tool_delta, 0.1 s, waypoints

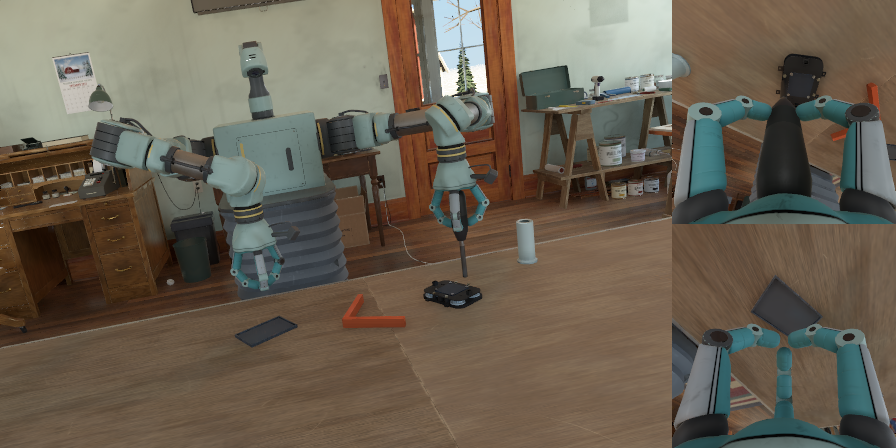R -217 387 1083, -1 100 0, -70 -1 -71, 12, tips 0 -14 133, 12 7 133, -12 7 133. L 219 335 1136, 1 100 1, -29 1 -96, 30, tips 0 23 132, 20 -12 132, -20 -11 132. Base. Camera 1247, -4 24 97, 99 15 0

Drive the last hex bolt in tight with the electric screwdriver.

R500500500500500500499t500500499i499500500m500499500 L503504503499499500486t500493495i488507491m513506492 B500500500
